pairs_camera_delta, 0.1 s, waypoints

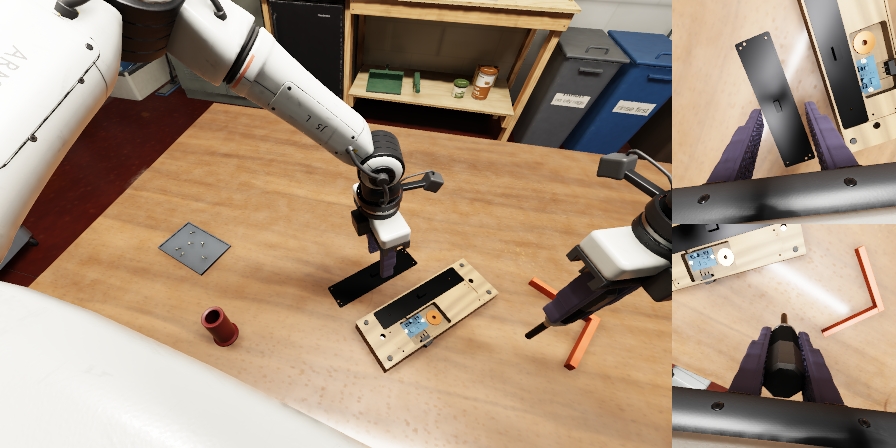R 329 122 421, 0 64 77, 99 -11 9, 30. L 90 71 603, 12 61 78, 32 72 -61, 50. Base. Head 23 50. Camera 592, 0 -64 -77

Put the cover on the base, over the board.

R: position x=+0 y=+0 z=+0 rotation rx=+0.1 ry=-0.1 rz=+0.2 grip=-10 | L: position x=-3 y=+6 z=+25 rotation rx=-2.7 ry=-12.6 rz=-5.3 | base forward=+0 left=+0 turn_left=+0.0 | head pan=-0.8 tilt=+0.0
